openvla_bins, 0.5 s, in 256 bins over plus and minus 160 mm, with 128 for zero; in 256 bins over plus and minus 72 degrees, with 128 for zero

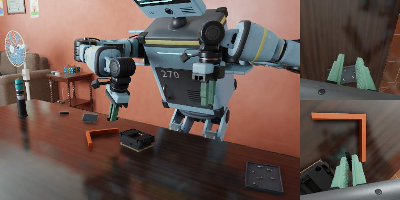R -144 64 1056, -23 86 45, -46 -50 73, 9. L 181 3 860, 0 97 25, 69 -18 70, 24. Base. Camera 414, -1 -97 -25

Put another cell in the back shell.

188 143 94 143 104 122 0 128 128 128 128 128 128 55 128 128 128
